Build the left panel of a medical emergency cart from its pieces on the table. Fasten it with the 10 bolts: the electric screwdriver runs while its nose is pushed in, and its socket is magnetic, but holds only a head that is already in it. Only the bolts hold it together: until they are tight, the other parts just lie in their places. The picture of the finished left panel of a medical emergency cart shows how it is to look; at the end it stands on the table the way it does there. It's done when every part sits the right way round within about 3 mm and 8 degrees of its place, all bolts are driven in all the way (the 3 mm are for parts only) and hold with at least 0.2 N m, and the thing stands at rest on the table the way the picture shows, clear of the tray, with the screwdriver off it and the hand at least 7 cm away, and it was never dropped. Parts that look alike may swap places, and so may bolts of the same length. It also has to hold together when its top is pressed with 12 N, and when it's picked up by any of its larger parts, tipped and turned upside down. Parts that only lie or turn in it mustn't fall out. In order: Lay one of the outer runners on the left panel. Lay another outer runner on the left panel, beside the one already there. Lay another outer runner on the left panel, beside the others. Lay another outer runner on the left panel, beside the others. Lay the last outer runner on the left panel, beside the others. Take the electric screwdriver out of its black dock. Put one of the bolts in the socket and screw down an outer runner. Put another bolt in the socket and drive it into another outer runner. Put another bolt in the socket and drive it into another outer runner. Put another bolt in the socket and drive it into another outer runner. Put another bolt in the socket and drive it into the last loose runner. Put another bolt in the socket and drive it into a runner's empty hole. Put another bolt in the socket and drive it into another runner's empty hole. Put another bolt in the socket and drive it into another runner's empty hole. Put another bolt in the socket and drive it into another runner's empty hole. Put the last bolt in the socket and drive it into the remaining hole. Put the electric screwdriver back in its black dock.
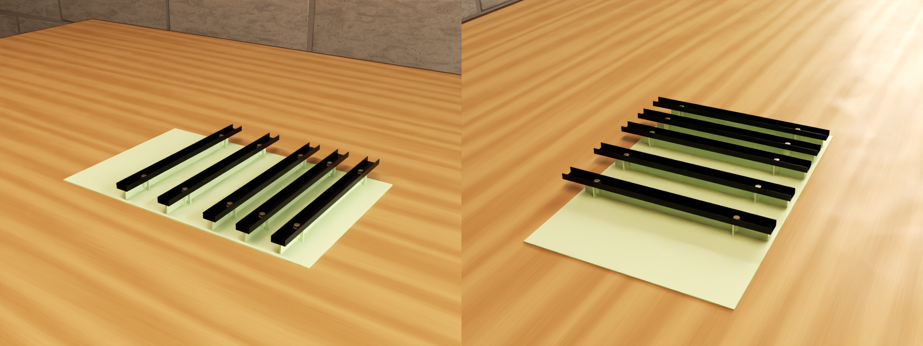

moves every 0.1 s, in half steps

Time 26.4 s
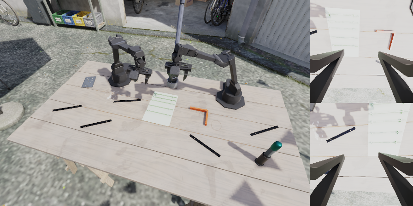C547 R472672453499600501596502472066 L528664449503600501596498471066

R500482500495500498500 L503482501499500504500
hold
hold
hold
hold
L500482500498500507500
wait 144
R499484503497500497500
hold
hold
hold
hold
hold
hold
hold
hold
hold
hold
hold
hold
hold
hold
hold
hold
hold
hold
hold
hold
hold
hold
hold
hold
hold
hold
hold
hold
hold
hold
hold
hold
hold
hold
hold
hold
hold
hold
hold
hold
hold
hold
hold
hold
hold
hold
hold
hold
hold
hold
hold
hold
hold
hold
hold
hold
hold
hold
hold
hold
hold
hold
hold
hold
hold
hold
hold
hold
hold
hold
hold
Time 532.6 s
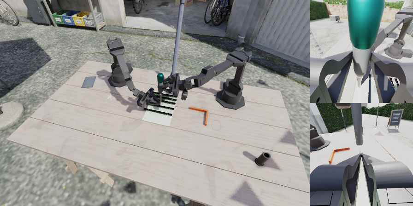C547 R500691421583529452449501414002 L498653423404526514514500599029

R506422500
R507426502
R506432500
R506434500
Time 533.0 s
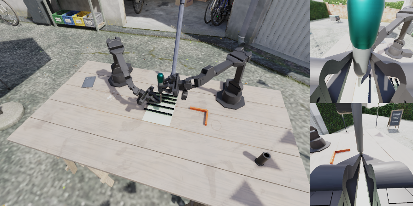C547 R500687421583529452449501414002 L499653423404526514514500599029

hold
hold
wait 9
R507446502 L508456504
R505448502 L506468504498500507500
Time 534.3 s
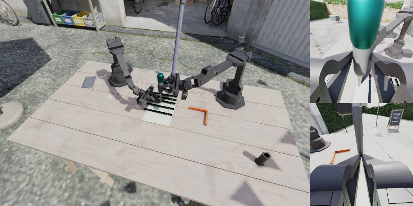C547 R500686421583529452449501414002 L499652423404526514514500599029

R506446504489498493500 L503476503498500505500
R508444504 L503482503
R510440505 L503482503497500503500
R512438504489496491500 L503484501
R511444502490498491500 L502480499
R508456497493498492500 L503474497496500506500
R507460495495496491500 L501472497496502506500
R506458494495494491500 L501474497498506505500
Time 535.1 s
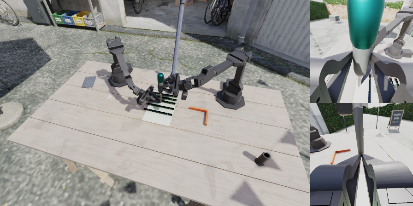C547 R500686422583529452450501413002 L499653423405526514515500599029

R506456492493488492500 L501474497498510505500
R503454490491484493500 L501474497496516506500
R503454490491480493500 L500474500496520506500
R503454490491478493500 L500476500496522506500
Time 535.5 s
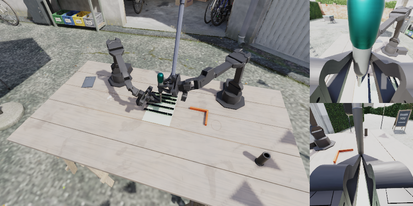C547 R501686421587528460458501409001 L498652423406526523524501597029

R505454490492478494500 L502476499498522505500
R505454490492478494500 L503476501498522505500
R506454492492478494500 L503476501498524505500
R504454492491476493500 L501476502498524505500
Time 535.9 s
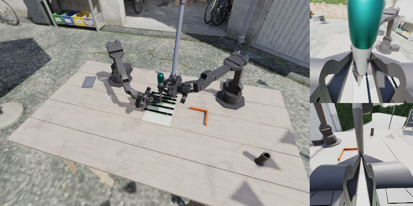C547 R501686421591528471470501405001 L499652423410526534536500593029

R504454492491476493500 L501476504498524505500
R504456492491476493500 L501476504498522505500
R504456494492478494500 L501476504497522503500
R504456494492478494500 L501476504497524503500
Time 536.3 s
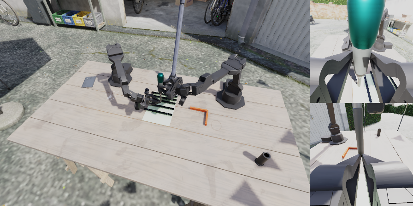C547 R501685421595527483482500402002 L499652424415526545547500588029

R504456494494478494500 L503476503498524505500
R504456494493478492500 L503476503498524505500
R504456494491476493500 L503474503499522504500
R505456496491476493500 L503474503499522504500
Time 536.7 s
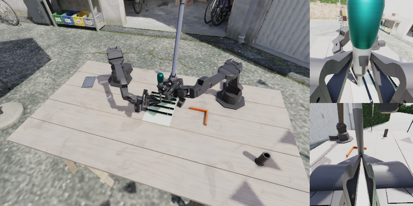C547 R502685421596527495495499400001 L499652424421526556558500581029

R505458496492476494500 L504474505498524505500
R503458497494478494500 L504476505498524505500
R503458497494480494500 L506476504498522505500
R503458497494484494500 L506476504498516505500
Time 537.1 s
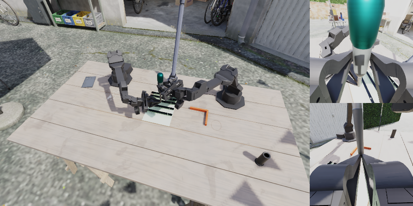C547 R502685421596527507507500400001 L499652425429526566568500573029

R503452501491490493500 L508470506496510508500
R504444505489496493500 L510462511
R505442507489502493500 L510460511494500508500
R502444506489504493500 L508460510496496508500
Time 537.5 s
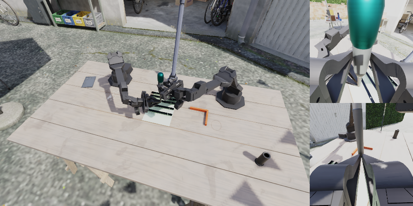C547 R502685421596527509510499400001 L499652425431526567570500572029

R501450504
R501454502492502494500 L507454508497496510500
R501456502
hold
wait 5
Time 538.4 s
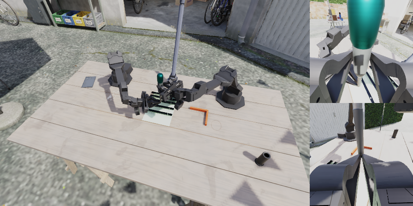C547 R502685421596527508509499400002 L499653425430526566568499573029

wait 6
R503452503
R502446506491500493500 L511454513
R503442508 L511454513494498508500
R503438508490504491500 L510456511494496508500
R503438508490510491500 L508458512494490508500
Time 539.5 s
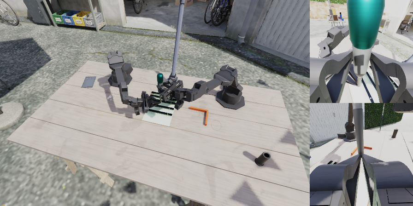C547 R502686421596526507508499400002 L499653425429526565567499574029

R502438506491516493500 L508458510494484508500
R502438506491520493500 L508458510494480508500
R502438506491522493500 L508458510494478508500
R502440506491524493500 L508460512494478508500
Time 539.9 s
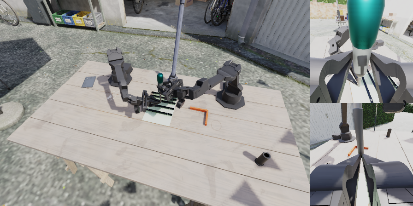C547 R502685421596526497497500400002 L498653424422526557559500581029

R502440506491524493500 L508462510494478506500
R503442508491524493500 L508462510496478506500
R501442508491524493500 L508462510496478508500
R500442506491524493500 L508462510496478508500
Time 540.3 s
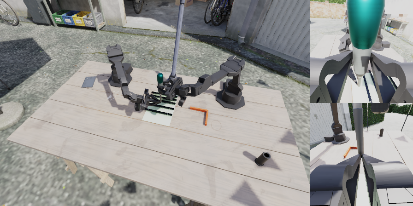C547 R502686421595527485484500401002 L498653424415527546548499588029

R500442506491524493500 L508462510496476508500
R502442506491524493500 L507460508498476507500
R500442506491524493500 L507462508498476507500
R500442506492524494500 L505462509498478507500
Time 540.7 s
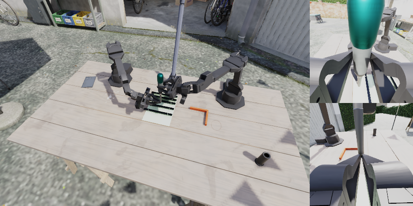C547 R501686421592527472471500404002 L498653423410527535536499593029

R500444506494522494500 L505462509496478508500
R500442506493522492500 L507462508496478508500
R503444508491522493500 L507462508498476507500
R503446509491524493500 L507462508498476507500
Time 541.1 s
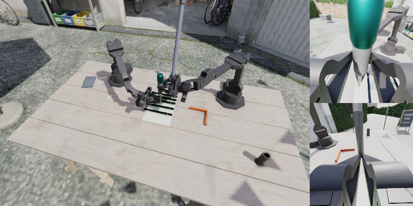C547 R501686421588527461459500409002 L498653423406527523524500597029

R501446508494524494500 L509462507498476507500
R501446510494520494500 L510462509498480507500
R503446509494516494500 L510462509498482507500
R501450504 L506464506
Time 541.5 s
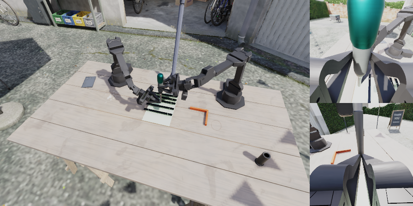C547 R501686421583528452449501414001 L498653422404527512513499599029

R501454497494506494500 L503470501496496506500
R502456493494500494500 L500472500
R502454495494498494500 L501472502496504506500
R503454497494496494500 L501468502
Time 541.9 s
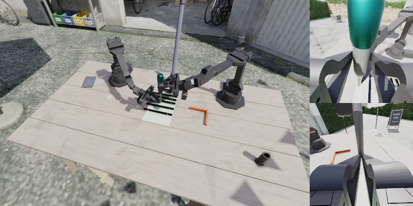C547 R500686422583529452449502414001 L498653423404527512513500599029

R501456497 L501460504496504508500
R501458497492498494500 L503456503
hold
hold
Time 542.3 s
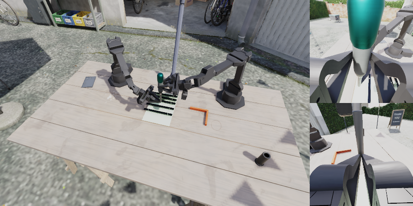C547 R501686422583528453450502413001 L498653423405527514514500599029

hold
hold
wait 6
R501460496492500496514
R501460496492500496512
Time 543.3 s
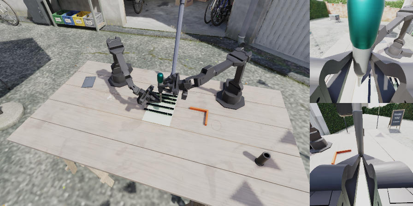C547 R501686422583528453450502413007 L499653423405527514514500599029

hold
hold
hold
hold
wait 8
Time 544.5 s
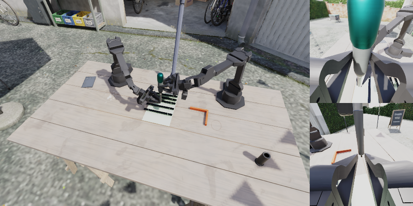C547 R501686422583529453451501413013 L498653423405527514514500599029

hold
hold
hold
hold
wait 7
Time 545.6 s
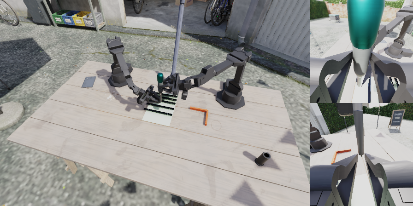C547 R501686422583529453450501413013 L498653423405527514514500599029

hold
hold
hold
hold
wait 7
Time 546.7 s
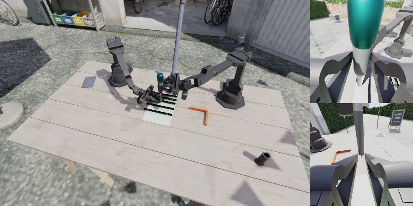C547 R501686422583529453450501413013 L498653423405527514514500599029

hold
hold
hold
R499462496
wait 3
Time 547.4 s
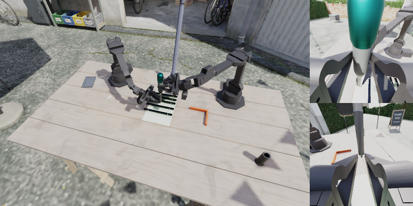C547 R501686422583529453450501413013 L498653423405527514514500599029

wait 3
R497462499
R489462504
R481464513490498497500
R474468524487494500500
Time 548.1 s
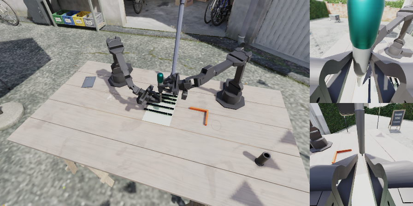C547 R500686423584529453451500413013 L498653423405527514514500599029

R480474533479486507500
R501486544467474516500
R529496558454458527500
R554500576440442534500
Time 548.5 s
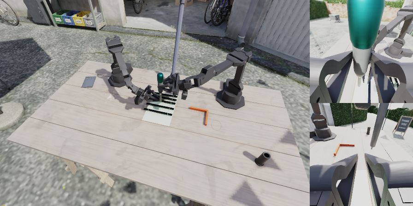C547 R500689429587532461466481408013 L498653423405527514514500599029

R575504593429428539500 L505456502497498510500
R582508603421418542500 L508446506
R582512601416414540500 L507444508495500510500
R574520597416412538500 L505454507
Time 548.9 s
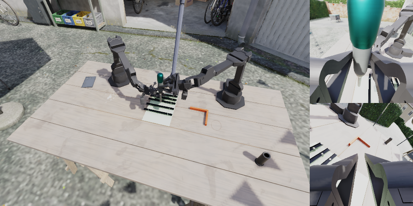C547 R511694445589543486515442420013 L498653423405527513514500599029

R566524593416410533500 L501460508497502510500
R557526590418408531500 L497462510
R549526587416406527500 L491466518498508507500
R542526583419406524500 L480474533496516508500
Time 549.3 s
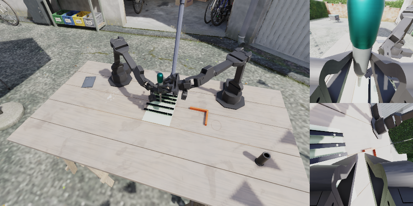C547 R519701460581558508558424471013 L498653424405527515516500599029

R534526579421404523500 L464484555496528506500
R526528576422402521500 L451494578496540506500
R520530569424398520500 L444508600496552506500
R513530563426396519500 L441520616496562508500
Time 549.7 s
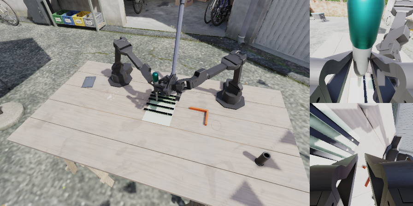C547 R522709473563574521565434538013 L491659434411529535536501593029

R508526554430396518500 L445528623498566507500
R506526549432394517500 L454532628499568509500
R504522541434394517500 L465532631499570509500
R499518534436392518500 L476534631501570510500
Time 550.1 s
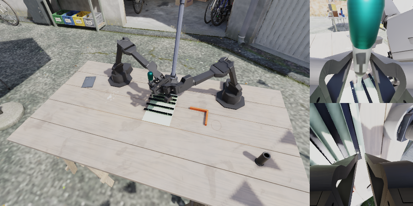C547 R522716481540589522532463587013 L484671453430530565568500574029

R498514526439390519500 L487534627502570512500
R500510517441390520500 L500536616503566514500
R501506508446396521500 L509532599503558514500
R503504503452406519500 L510524577505544513500
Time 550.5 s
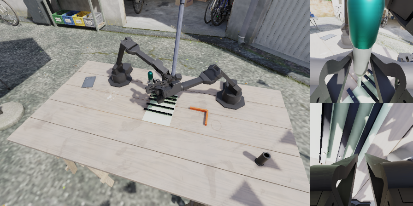C547 R520720485517598512477493597013 L484684471456528585589500546029

R504506501459422516500 L508514554504532511500
R504512499470442512500 L507502532503518509500
R504516499480462509500 L504492518
R503514497
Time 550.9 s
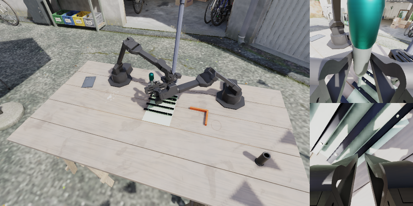C547 R520724485506600501448503585013 L485690476465527590593501536029

R503510497
R504504499
hold
hold
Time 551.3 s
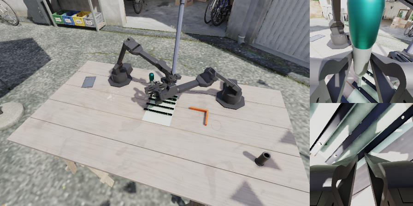C547 R520726485506600499447504584013 L485690476465527590593501536029

hold
hold
hold
hold
hold
hold
L499470504
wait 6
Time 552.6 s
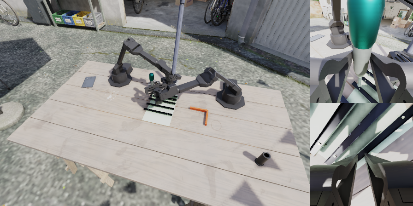C547 R520726485506600499447503584013 L485690476465527590593501536029

hold
hold
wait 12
R504492499 L499468503
R503492497 L498468501
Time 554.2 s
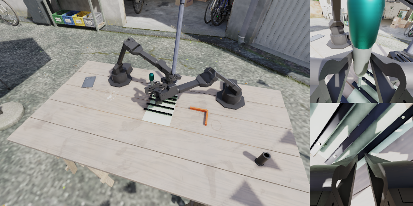C547 R520726485506600499446503584013 L485690476465527590593501536029

R501496496 L499474498
R500504494499500498500 L499482498503498508500
R498508494 L501486497
R498508494 L503492497
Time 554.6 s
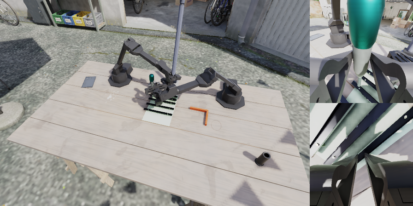C547 R519728485505600499446503584013 L485693476465527590593500536029

R497504497500500500500 L503490497
R497504497 L501488496503500508500
R497502499 L500486494
L498484494
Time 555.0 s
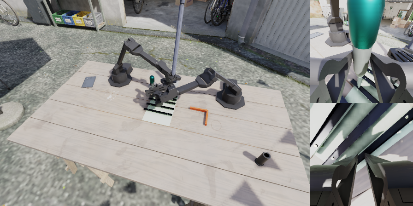C547 R519729485505600499446503584013 L486696476465527590593500536029

L498480494
L498476494
L499474496
hold
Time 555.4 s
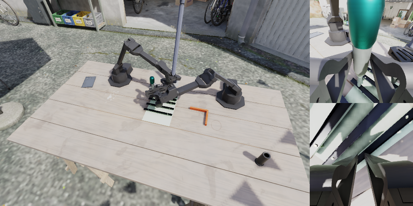C547 R519729485505600499446503584013 L486697476465527590593500536029

L499474496
L499474496502498506500
L497476497
L497476497
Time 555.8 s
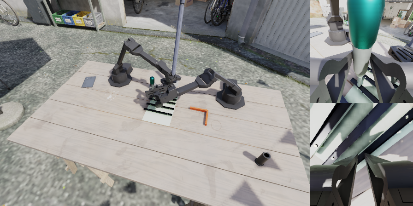C547 R519729485505600499446503584013 L486698476465527590593500536029

L497478497
hold
L499478496
hold
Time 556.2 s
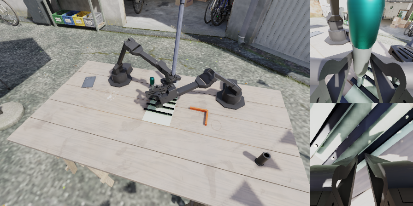C547 R519729485505600499446503584013 L486699476465527590593500536029

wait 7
L497468497
L495464498501498508500
L494466496
L494468494500498506500
L494468494
L494470494
L494472496
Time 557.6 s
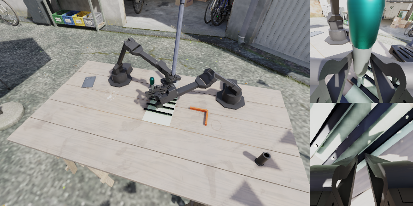C547 R519729485505600499446503584013 L486699476465527590593500536029

L497478499501498504500
L498480501501500504500
L498482501500500506500
L499488503499500504500
L499494503499500503500
L499500504
L499506504498500501500
L501512502
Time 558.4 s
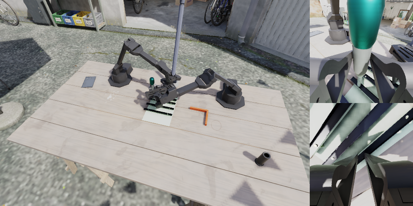C547 R519729485506600499446503584013 L486699476465527590593500537029

L501514502497502499500
L501514502
hold
hold
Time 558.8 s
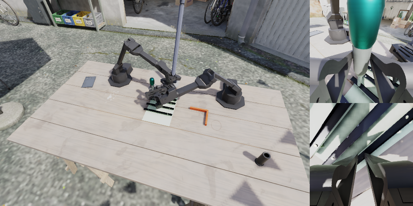C547 R519729485506600499446504584013 L486700476465527590593500536029

L501510504
hold
L501512504
hold
